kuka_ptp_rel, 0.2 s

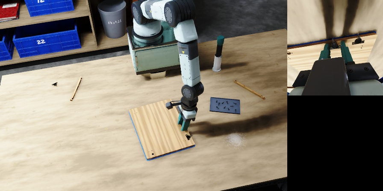R joints -14 58 -2 102 -22 22 -63, 468 34 28, 2 -17 -98, 99 12 0, 33. Camera 1352 -247 1173, -70 9 -71, 18 98 -6

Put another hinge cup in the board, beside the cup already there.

PTP_REL {A1 0.24, A2 -0.01, A3 0.31, A4 0.00, A5 -0.68, A6 0.09, A7 0.56}
GRIP(22.7)
